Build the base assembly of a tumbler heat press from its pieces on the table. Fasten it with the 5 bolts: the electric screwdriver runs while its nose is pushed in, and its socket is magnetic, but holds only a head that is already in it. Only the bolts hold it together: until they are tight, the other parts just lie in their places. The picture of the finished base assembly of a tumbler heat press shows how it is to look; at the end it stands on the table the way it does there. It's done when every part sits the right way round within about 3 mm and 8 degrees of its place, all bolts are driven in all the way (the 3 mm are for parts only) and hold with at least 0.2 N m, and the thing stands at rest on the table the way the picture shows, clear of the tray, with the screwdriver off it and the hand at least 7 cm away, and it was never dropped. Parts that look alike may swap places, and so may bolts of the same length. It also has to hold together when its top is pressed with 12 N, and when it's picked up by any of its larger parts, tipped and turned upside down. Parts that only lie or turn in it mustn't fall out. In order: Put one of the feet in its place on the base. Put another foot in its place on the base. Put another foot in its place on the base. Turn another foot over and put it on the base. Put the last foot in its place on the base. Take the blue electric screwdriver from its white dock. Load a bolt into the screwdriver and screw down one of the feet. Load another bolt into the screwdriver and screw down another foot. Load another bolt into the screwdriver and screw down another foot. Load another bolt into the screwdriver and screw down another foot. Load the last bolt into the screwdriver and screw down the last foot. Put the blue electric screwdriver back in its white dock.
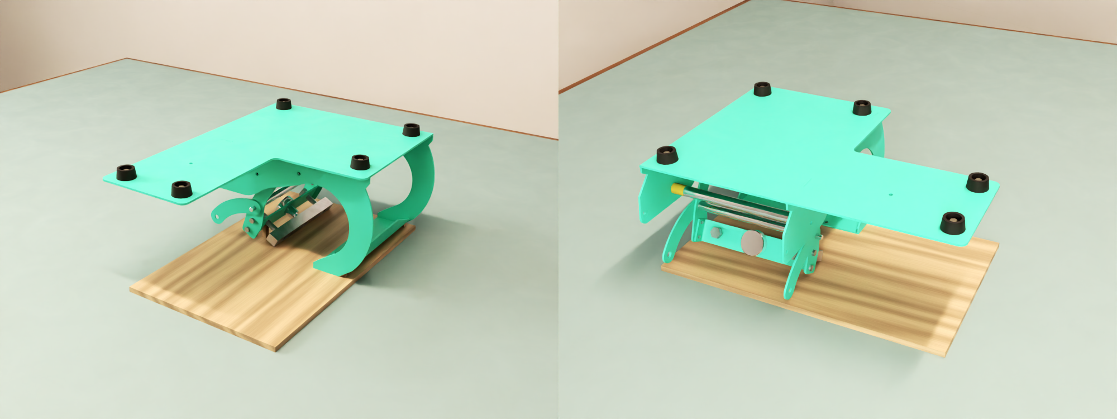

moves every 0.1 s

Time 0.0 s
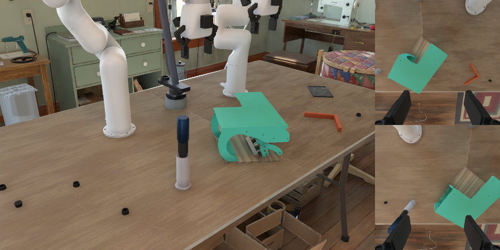C526 R507574524500600500577500564089e403522545 L566562564500600500577500564089e563516669

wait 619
R500500500500500500492 L500500500500500500493
R499499497500502500500 L504501501500499500500
R496498492500504500485 L509501502500497500487
R491499482500507500500 L519504504500493500500
R487502472500510500477 L528509507500490500480
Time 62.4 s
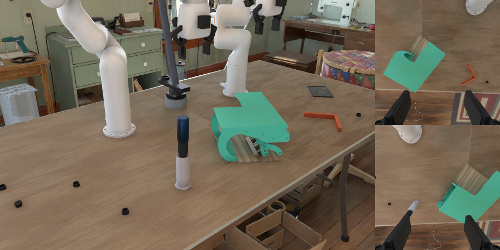C526 R504573519500600500581500558089e402523545 L572563565500600500572500569088e563516670

R482507463500514500500 L539516509500487500500
R478511459500517500472 L543521509500485500477
R476516458500518500500 L544525508500484500500
R475521456500519500482 L546527509500484500489
R476523458500518500500 L543527510500485500500
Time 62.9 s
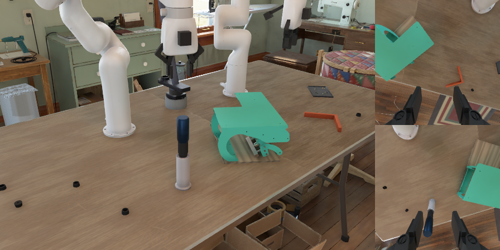C526 R492581496500600501596500529052e400523548 L595576570499600501550500586055e564516672

R476522459499518500492 L543527510500484500492
R476523460499517500500 L544528510499484499500
R476524459499518500490 L544529509499484499493
R476527458500518500500 L544531509500484500500
R479527460499518500494 L542530510500484500493
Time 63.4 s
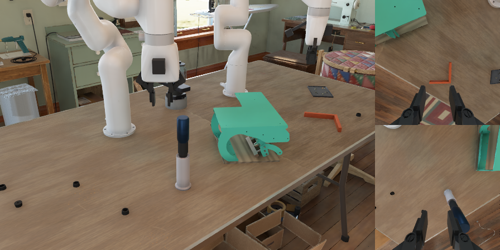C526 R480595474500600501600500496034e405521550 L619591575499600500522500598040e564516668

R478529459499519500500e521493493 L544532512500484499500
R478528460499518500500 L544532513499484499495
R479529461499517499500 L542531512499484500500
R482530463499517499500 L540529512500484500500
R482532466500517500500 L540530511500484499500
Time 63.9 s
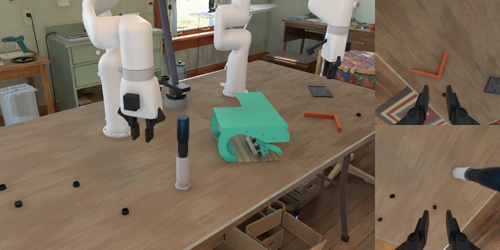C526 R470609455500600501594500466031e422517545 L639607582499600500495500600031e568516656

R485531470499515500500 L541531511500484499500
R485531472498514500500 L542533511500484499500
R487533473498515500500 L543534510499484499500
R490537475499515500500 L543532509499484499500
R490544478500516500500 L543532508500484500500
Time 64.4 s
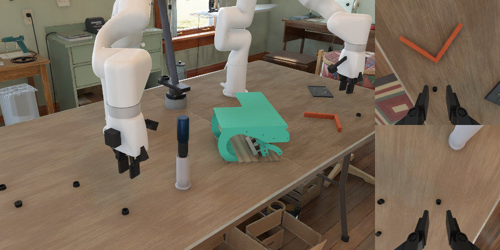C526 R462627440500600500581501441031e458522537 L662624588500600500465500594031e576522637

R492544483499516499500 L539532507500485500500e523523465
R493542487499515499500 L537534508500484499500
R496533492499511499500 L533533507499485499500
R499523496499507500500 L528530505499487499500
R501512498499504500500 L520524503499491500500
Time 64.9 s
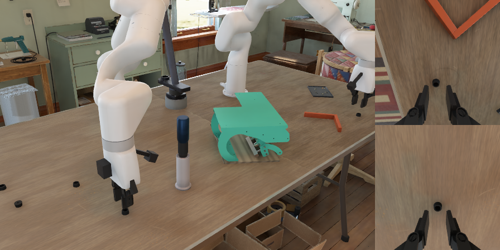C526 R458646434500600500564500423031e468532525 L682643592499600500439499579031e590534622

L513517502500494500500
L507508501500496499500
hold
hold
hold
L500500500
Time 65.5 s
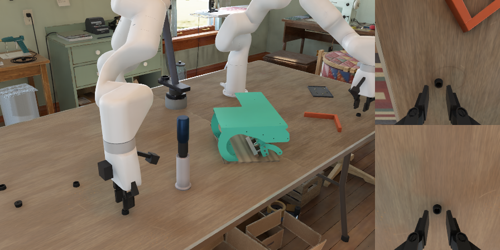C526 R459647434500600500564500423031e469532525 L684646593500600500436500577031e593538620

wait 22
R500500500500500500503
R500502500500500500503e504502500
R500504500500500500497
R500508500
R499510500
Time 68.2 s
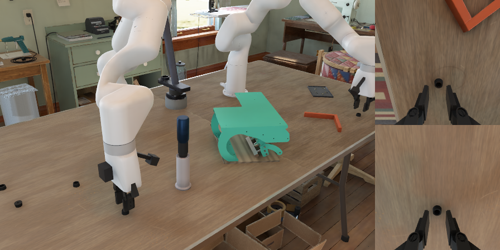C526 R458648434500600500564500423028e470533524 L684646593500600500436500577031e593538620

R500512501
R500510500
R500507499
R499503498
hold
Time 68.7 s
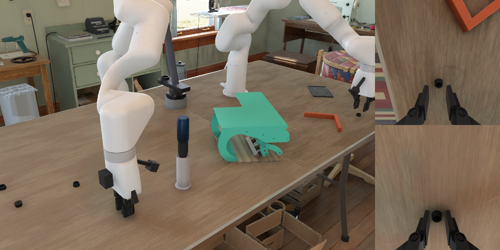C526 R458653433500600500564500423028e471535522 L684646593500600500436500577031e593538620

hold
hold
R500500500500500500485
hold
hold
hold
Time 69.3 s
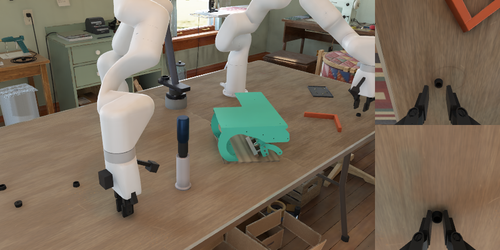C526 R458653433500600500564500423019e471536522 L684646593500600500436500577031e593538620

hold
hold
hold
R500500500500500500494
hold
hold
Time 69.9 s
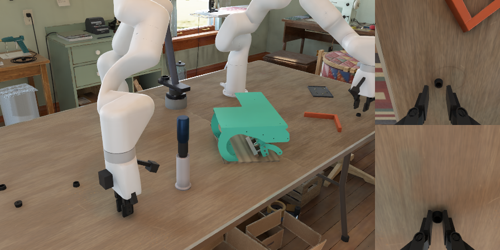C526 R458653433500600500564500423018e471536522 L684646593500600500436500577031e593538620

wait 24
R500498500
R501495499
R507490496
R514486493500499500500
R526483491500498500500
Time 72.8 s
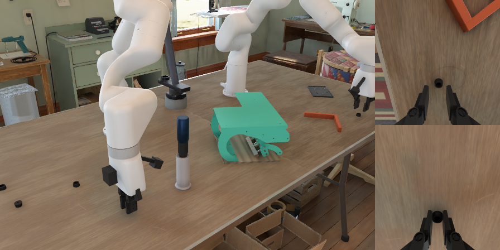C526 R462648432500600500564500423018e471535523 L684646593500600500436500577031e593538620

R535481491500498500500e508502506
R544481494500498500500
R546482499500497500500
R547483504500496500500
R549482507500496500500
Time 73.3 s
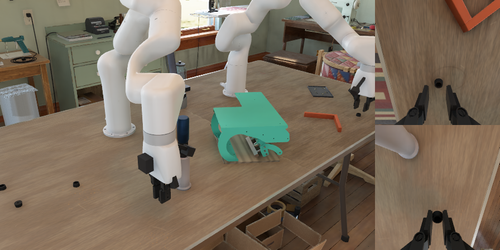C526 R486638431500600499568499427018e474535528 L684646593500600500436500577031e593538620

R548483511501495500500e508500513
R547484514501494500500
R547486517500494500500
R545487518500494500500
R544487519500493500500e506500512
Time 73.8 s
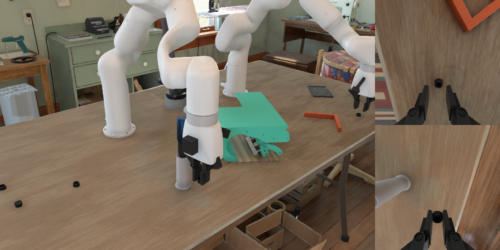C526 R511631440500600500576500435018e477534534 L684646593500600500436500577031e593538620

R544486520500492500500
R545487523501491500500
R544487523500491500500
R545487525500490500500e506502511
R543487527500489500500
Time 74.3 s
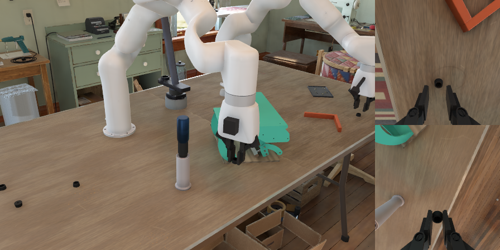C526 R534623453500600500586500449018e479534540 L684646593500600500436500577031e593538620

R542488528501489500500
R542488528500489500500
R543490530500488500500e509506508
R541489531500487500500
R541488532500486500500
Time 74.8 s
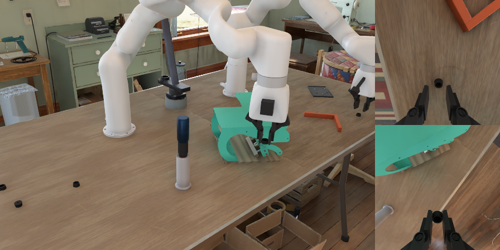C526 R557617469500600500595500470018e483536544 L684646593500600500436500577031e593538620

R539488532500486500500
R537490535501486500500
R534490535500485500500e509507508
R528492536500484500500
R521496540500484500500
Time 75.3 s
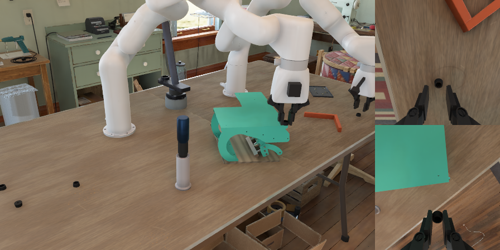C526 R574612489500600500600500498018e486539548 L684646593500600500436500577031e593538620

R512499540500485500500
R504502537500487500500
R497504527500491500500
R495503518500494500500
R496501510
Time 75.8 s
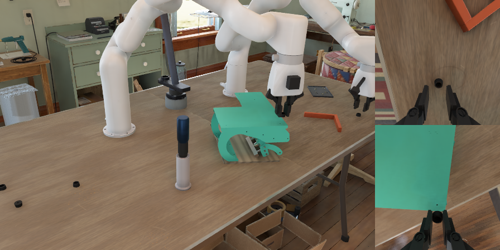C526 R575613504500600500599500517018e482534554 L684646593500600500436500577031e593538620

R499500503500499500500
hold
R500500499
hold
hold
hold
R500500500
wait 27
R500501500
R500503501
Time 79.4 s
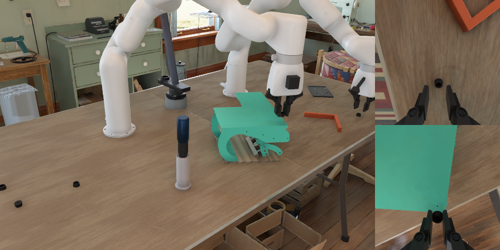C526 R575613504500600500599500517018e482534555 L684646593500600500436500577031e593538620

R500506501
R499509501
R499511500
R499511500e503503503
R500509500
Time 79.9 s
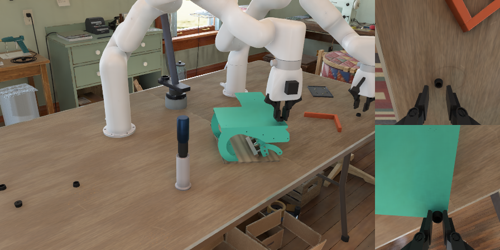C526 R574618504500600500599500517018e483535555 L684646593500600500436500577031e593538620

R501506500
R500504500
R500503500
R500502500500500500514
R500501500500500500510
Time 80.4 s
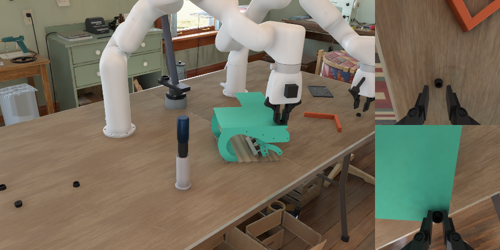C526 R574620504500600500599500517018e483535555 L684646593500600500436500577031e593538620

hold
hold
hold
hold
hold
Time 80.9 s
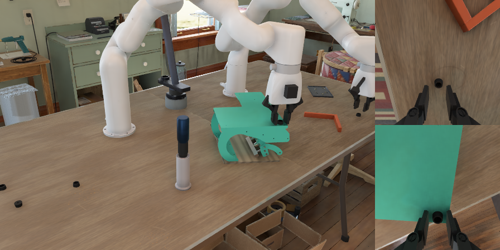C526 R574620504500600500599500517032e483535555 L684646593500600500436500577031e593538620

R500499500500500500506
R500500500500500500515
hold
R500500500
hold
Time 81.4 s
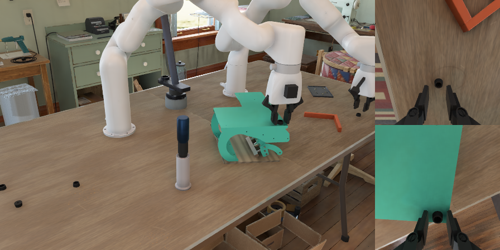C526 R574620504500600500599500517038e483535555 L684646593500600500436500577031e593538620

R500500500500500500490
hold
hold
hold
hold
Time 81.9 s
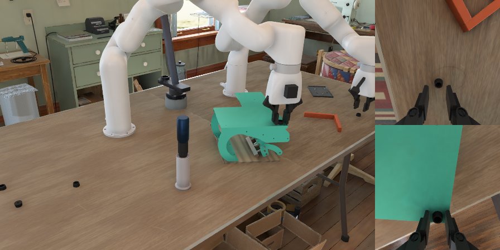C526 R574620504500600500599500517028e483535555 L684646593500600500436500577031e593538620

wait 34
L500500500500500500503
L500502500500500500503
L500505501500500500497
L499508501
L499510501
L499511501
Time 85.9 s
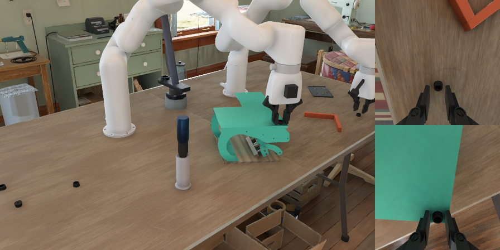C526 R574620504500600500599500517028e483535555 L684649593500600500436500577028e594539620

L499511502
L500508501
L500505500
L501502501
L500501500
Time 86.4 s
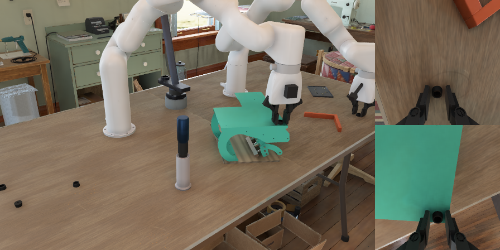C526 R574620504500600500599500517028e483535555 L684653594500600500436500577028e595540619

hold
hold
L500500500500500500485
hold
hold
hold
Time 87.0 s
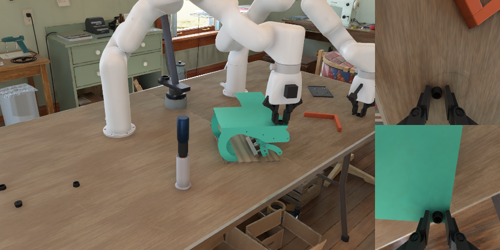C526 R574620504500600500599500517028e483535555 L684653594500600500436500577022e595540619

hold
hold
hold
L500500500500500500494
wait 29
R500499500 L500499500
R500497500 L500496500
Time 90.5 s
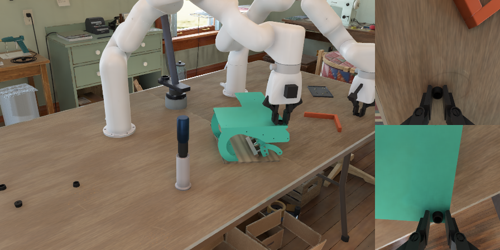C526 R574620504500600500599500517028e483535555 L684653594500600500436500577018e595540619

R500493500 L498491499
R497487499 L492485499
R492481498 L484481498e483485505
R482478495 L476477498
R471479493500501500500 L467477496
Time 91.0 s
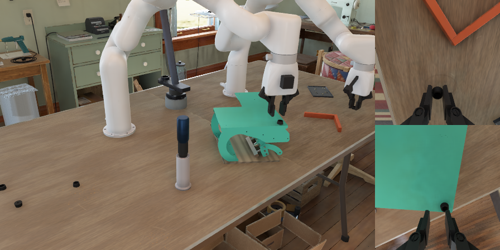C526 R569612503500600500599500517028e479531555 L676643593500600500436500577018e588534622

R461481489500502500500 L461476494
R455486489500503500504 L455477491
R451494488501503501500 L453479492
R450497487501503501500 L451481492
R449499486500504500497 L449482491
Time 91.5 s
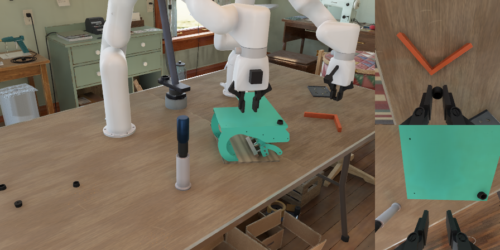C526 R544606496500600500599500511032e458520552 L651632588500600500436500577018e573521637

R451501487500504500500 L449483491
R449504486500505500500 L450484491
R449505488500506501500 L452486492
R450506490500506501500e453498487 L452485491
R452506490500506500500 L453485493
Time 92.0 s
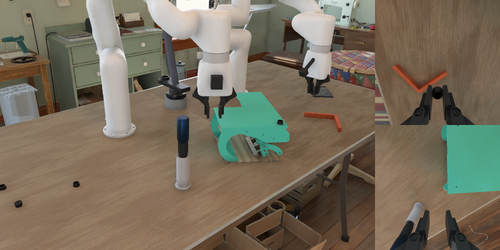C526 R517609489501600500600499501029e433516546 L624623583500600500436500577018e568516658

R450509488500507500500 L452485494
R450509488500508500504 L452486494
R450510489500508501500 L452489492e501502522
R450511489500508501500 L453490491
R450512489500509500497 L453490491
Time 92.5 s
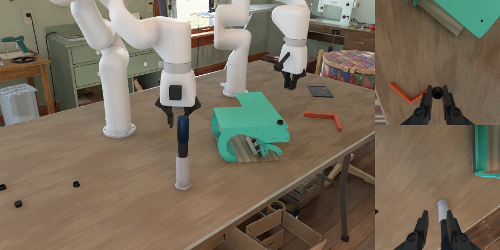C526 R490614482500600500599500487033e412519545 L599617579500600500436500577018e567516672

R450512489500510500500 L452489490
R450511491500510501500 L450490489
R452511491500510501500 L453491489
R450511489500512500500 L457493491
R450512488500512500500 L465497495
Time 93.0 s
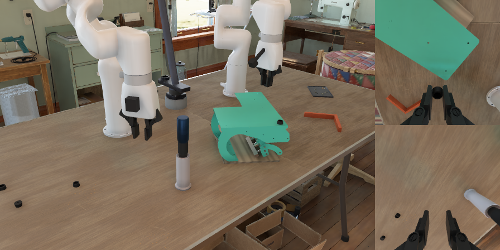C526 R463620476501600500594499467031e399523553 L574612574500600500436500577018e566517674

R449513487500512501500e490505513 L475501497
R450515487500512501500 L484504499
R450516487500513500500 L492503500
R453517489500514500500
R453521489500515501500
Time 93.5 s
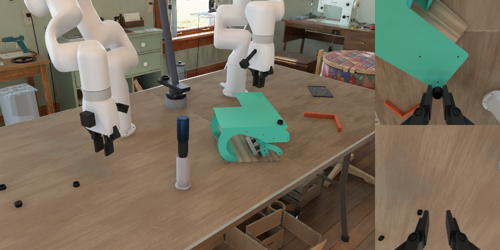C526 R437629470501600501583500445031e397524558 L568613573500600500436500577018e565516674

R457524489499514501500
R458528489499514500500
R466527491499513500500
R472524494499512501500e511496481
R481518496499510501500
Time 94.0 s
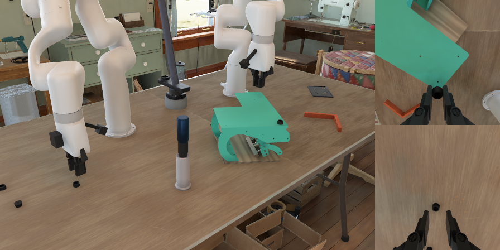C526 R418643465500600500568500426031e403521550 L569613573500600500436500577018e565516674

R489513497499507500500
R495508498
R498503499500501501500
R500501500
hold
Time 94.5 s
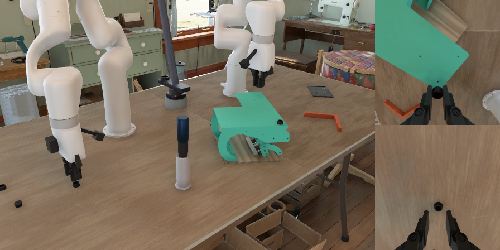C526 R416646464500600500564500423031e404521547 L569613573500600500436500577018e565516674

hold
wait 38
L500501500
L500503500
L499505501
L499508500
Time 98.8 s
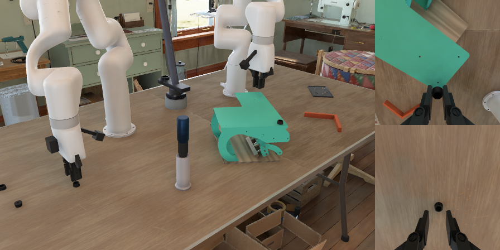C526 R416646464500600500564500423031e404521547 L569614573500600500436499577018e565516673

L499511499
L500512500
L500511501
L501508501499500500500
L501505501
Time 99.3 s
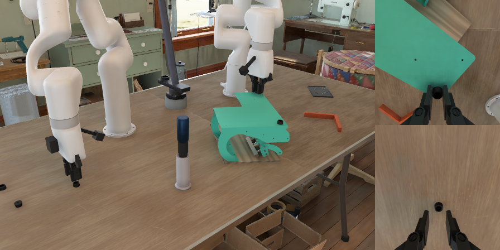C526 R416646464500600500564500423031e405521547 L568620573500600500436500577018e565516671

L501502500
L500502500500500500515
L500501500500500500509
hold
hold
